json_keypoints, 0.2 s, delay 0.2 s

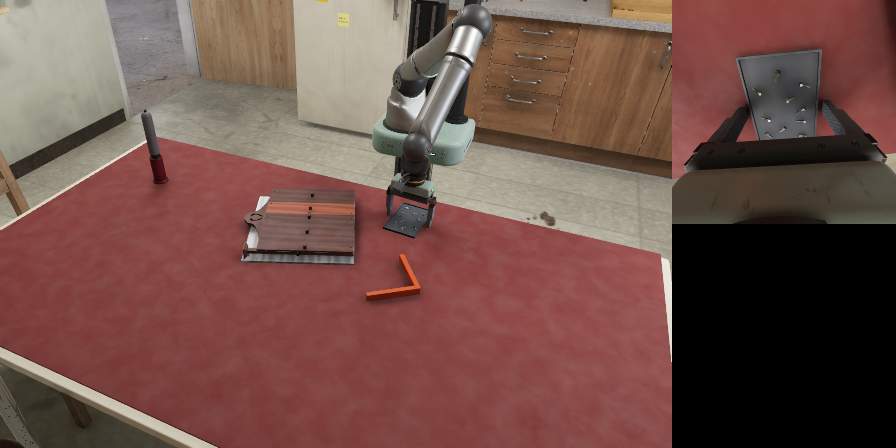R 493 153 773, 0 -1 -100, -9 -100 1, 110. Base. Camera 1688 443 1616, -75 -32 -58, -40 92 0
{"arm": {"points": [493.2, 154.1, 892.6, 498.7, 217.6, 772.0, 486.7, 88.4, 773.3]}, "base": [0.0, 0.0, 0.000]}

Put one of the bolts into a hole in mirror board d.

{"arm": {"points": [494.7, 154.9, 903.8, 498.5, 216.8, 783.1, 484.7, 90.7, 784.6]}, "base": [0.0, -0.1, 0.000]}
